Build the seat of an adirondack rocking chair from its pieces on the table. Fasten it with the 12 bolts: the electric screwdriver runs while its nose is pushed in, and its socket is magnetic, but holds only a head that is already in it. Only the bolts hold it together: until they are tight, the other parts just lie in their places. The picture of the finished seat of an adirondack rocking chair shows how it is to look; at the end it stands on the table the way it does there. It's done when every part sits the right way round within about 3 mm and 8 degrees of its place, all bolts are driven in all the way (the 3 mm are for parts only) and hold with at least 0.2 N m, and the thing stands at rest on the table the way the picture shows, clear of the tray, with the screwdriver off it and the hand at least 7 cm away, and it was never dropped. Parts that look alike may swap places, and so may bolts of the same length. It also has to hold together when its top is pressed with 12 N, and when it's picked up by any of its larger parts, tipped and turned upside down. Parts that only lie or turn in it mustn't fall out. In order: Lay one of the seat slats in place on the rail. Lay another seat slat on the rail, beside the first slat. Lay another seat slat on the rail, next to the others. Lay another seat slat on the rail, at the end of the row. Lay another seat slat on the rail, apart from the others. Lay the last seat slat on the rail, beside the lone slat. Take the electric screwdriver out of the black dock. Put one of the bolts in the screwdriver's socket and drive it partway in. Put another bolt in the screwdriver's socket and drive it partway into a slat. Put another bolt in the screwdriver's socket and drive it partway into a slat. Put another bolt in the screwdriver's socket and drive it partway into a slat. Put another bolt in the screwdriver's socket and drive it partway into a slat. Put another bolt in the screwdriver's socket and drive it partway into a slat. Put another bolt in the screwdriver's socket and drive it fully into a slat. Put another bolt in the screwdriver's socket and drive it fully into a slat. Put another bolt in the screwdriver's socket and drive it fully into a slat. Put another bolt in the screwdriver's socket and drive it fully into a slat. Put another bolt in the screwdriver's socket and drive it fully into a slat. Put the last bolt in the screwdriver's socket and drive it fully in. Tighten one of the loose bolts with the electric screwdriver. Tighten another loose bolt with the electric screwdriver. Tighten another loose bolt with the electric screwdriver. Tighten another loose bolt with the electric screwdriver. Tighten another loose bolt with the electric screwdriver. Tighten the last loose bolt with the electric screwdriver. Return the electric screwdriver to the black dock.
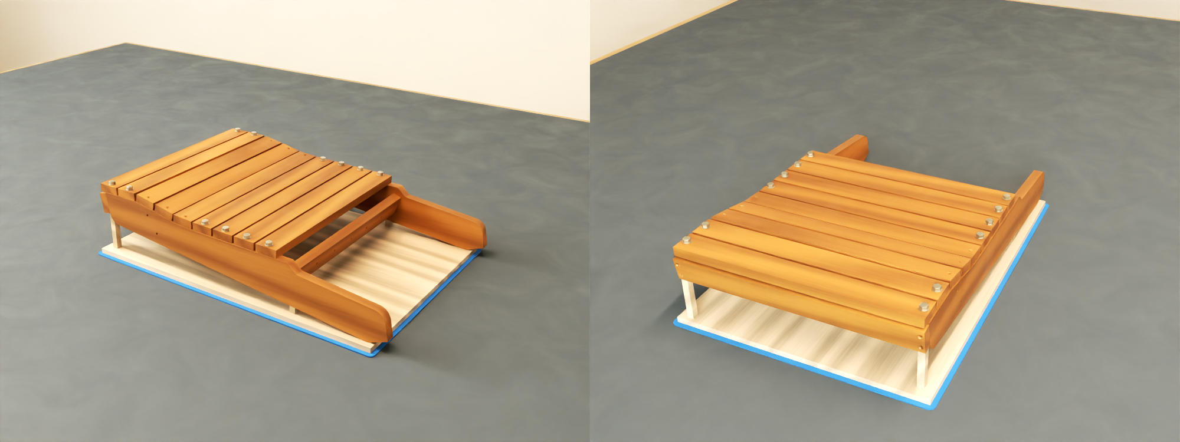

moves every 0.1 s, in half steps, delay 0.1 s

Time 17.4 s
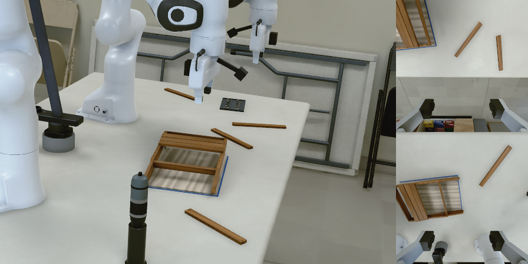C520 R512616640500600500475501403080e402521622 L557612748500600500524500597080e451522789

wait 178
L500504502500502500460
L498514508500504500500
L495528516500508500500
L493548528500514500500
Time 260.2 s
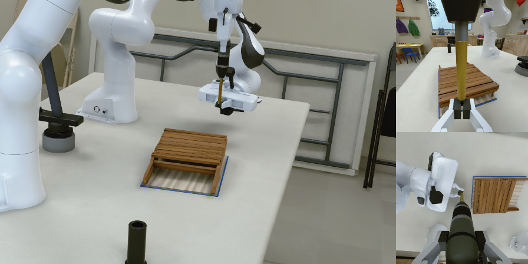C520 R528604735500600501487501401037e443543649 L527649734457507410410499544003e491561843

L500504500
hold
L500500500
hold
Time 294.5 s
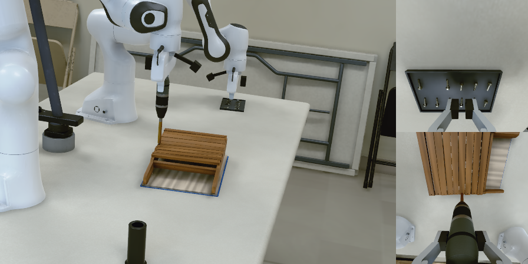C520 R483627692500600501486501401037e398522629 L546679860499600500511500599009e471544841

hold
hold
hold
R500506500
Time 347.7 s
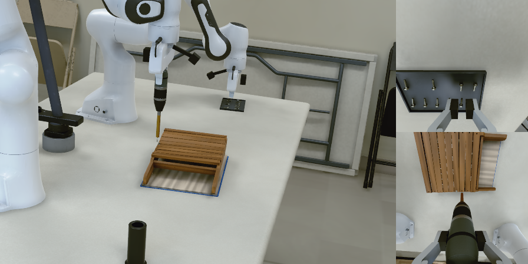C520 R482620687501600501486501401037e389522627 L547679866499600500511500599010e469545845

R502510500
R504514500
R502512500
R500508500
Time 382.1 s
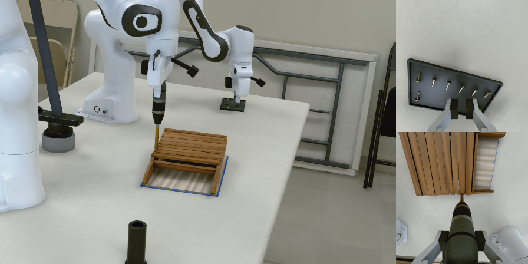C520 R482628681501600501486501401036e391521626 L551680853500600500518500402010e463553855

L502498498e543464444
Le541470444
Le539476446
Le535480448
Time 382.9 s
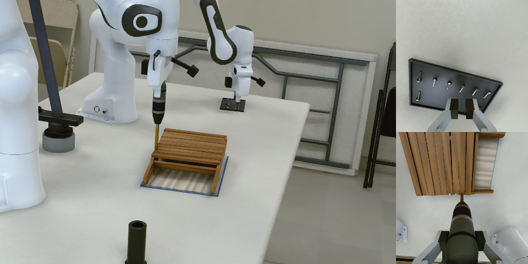C520 R482627681501600501486501401036e391521627 L551680853501600500518500402010e479542833

hold
L500500500
hold
hold
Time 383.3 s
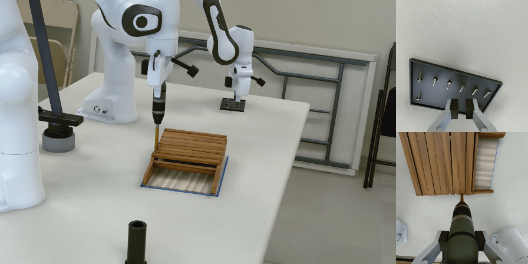C520 R482628681501600501486501401036e391521626 L551679853501600500518500402010e480542831

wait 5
L500500500
hold
L498508502
L496516502
L496520500
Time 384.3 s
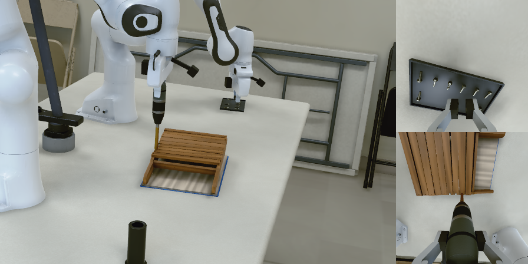C520 R482628681501600501486501401036e391521627 L551680853500600500518500402010e480542831

L498520500
L498516500
L498512500
L500506500
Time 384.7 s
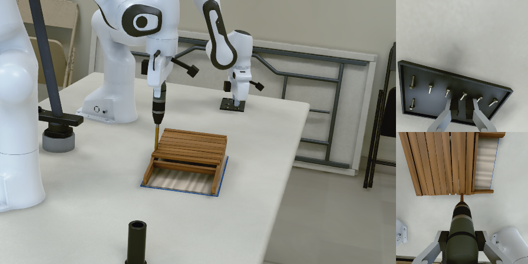C520 R482628681501600501486501401036e391521626 L551684853500600500518500402010e482544832

L500504498
hold
L500502500
L500500502500498500490
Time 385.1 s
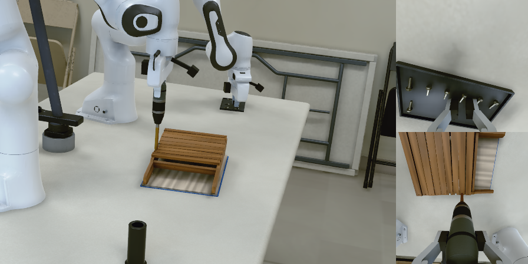C520 R482628681501600501486501401036e391521627 L550685853500600500518500402010e483545833

L500500500
hold
hold
hold
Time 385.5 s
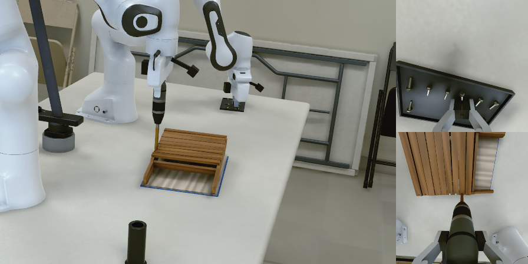C520 R482628681501600501486501401036e391521627 L551685853500600500519500402001e483545833

hold
hold
hold
hold
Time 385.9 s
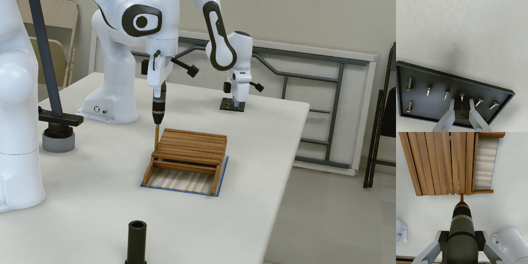C520 R482628681501600501486501401036e391521627 L551685853500600500519500402001e483545833

hold
hold
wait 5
L500496500
L500484500
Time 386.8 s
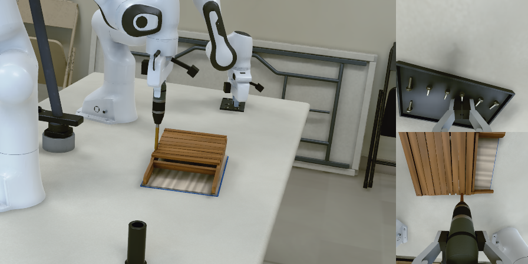C520 R482628681501600501486501401036e391521627 L550685853500600500519500402001e483545833

L500472492496492502500
L494464470490470507500
L489464446485448511500
L486472429481430517500
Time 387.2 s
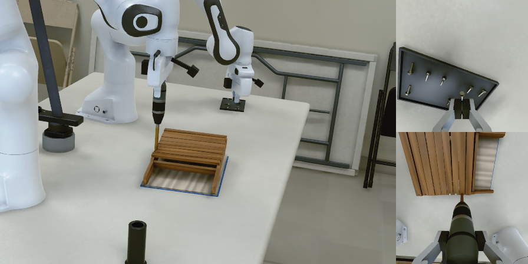C520 R482628681501600501486501401036e391521627 L550679849498600495534496406001e480541830

L482482419477420525500
L481482413478418531500
L483480409482420535500
L483480407484420539500
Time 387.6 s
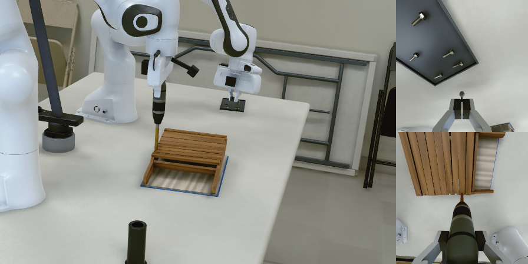C520 R482628681501600501486501401036e391521627 L546674831488596476582496443001e478537825

L483482409484422543500
L483484411486424547500
L485484411489426551500
L486480415491428555500
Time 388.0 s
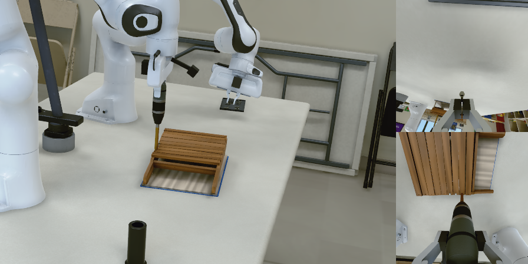C520 R482628681501600501486501401036e391521627 L542671812478587456597524498001e478535819

R500500500 L486480417491430559500
R500488498 L488480417493434562500
R506474506 L485482413495438566500
R521458525 L485480411498442568500
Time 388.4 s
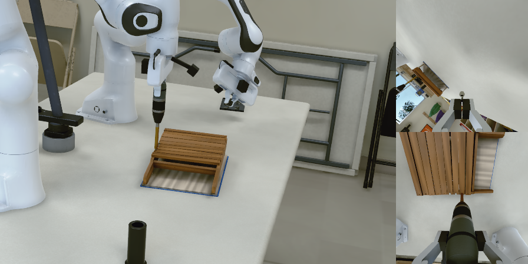C520 R482626681501600501486501401036e390521626 L539666793470573439566563541001e480535816

R541452548 L483482411500444572500
R556456567 L483482411500448574500
R564462579 L481482411500454578500
R566468581 L483480411502458580500
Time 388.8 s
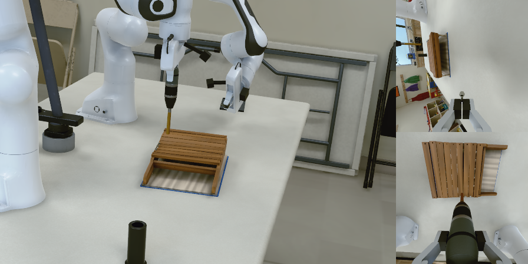C520 R491617692500600500486500401036e397521628 L535662774463555425503582558001e483536813

R566472581 L485480413504462582500
R566474581 L486480415504466584500
R568474583 L486480417504470586500
R570472582 L486482415506476586500
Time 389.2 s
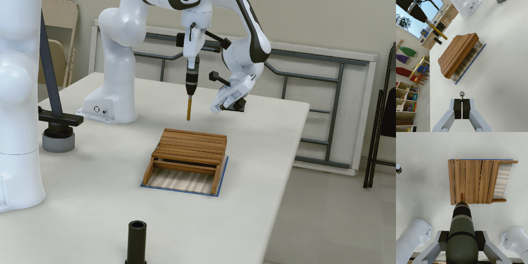C520 R506611710500600500486500401036e416525634 L532658755458533415440560553001e488539811

R570472580 L488484419506482582500
R570470576 L488488433504488568500e528524501
R564472571 L492490452503492552500
R553474559 L492494468502494534500
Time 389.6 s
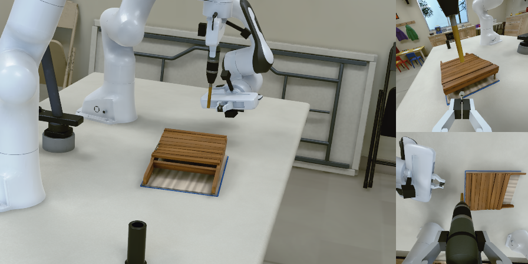C520 R521605727500600500486500401036e435534641 L529655739456513411412515545001e495544809

R538484542 L495496480501498522500
R521498525 L495500488501500514500
R509508512 L500500492500500508500
R502508504
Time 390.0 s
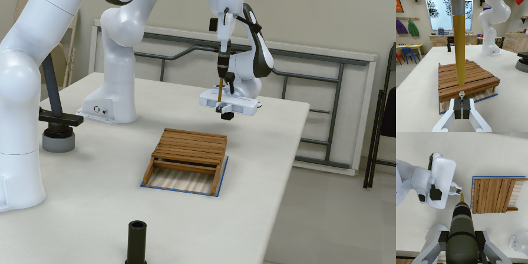C520 R528604734500600500486500401036e444543648 L528654735456507410410500544001e497546809

R500504502
L500498500
R500498500
hold
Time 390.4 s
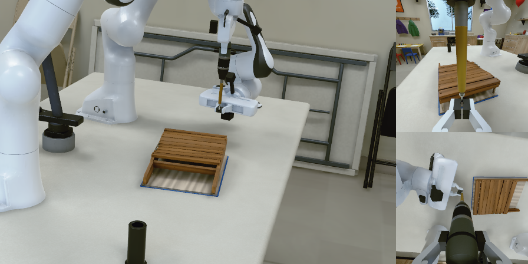C520 R529605735500600501487501401036e445544648 L528654735456506410410500544001e497546808

hold
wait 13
L500500500500498500509
hold
L500498500500500500500
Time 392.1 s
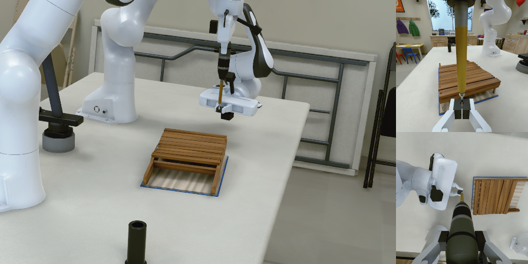C520 R529605735500600501487501401036e445543648 L528654735457506410410500543001e497546808

L500494500
L500492502500500500509
L500492502
L500492500
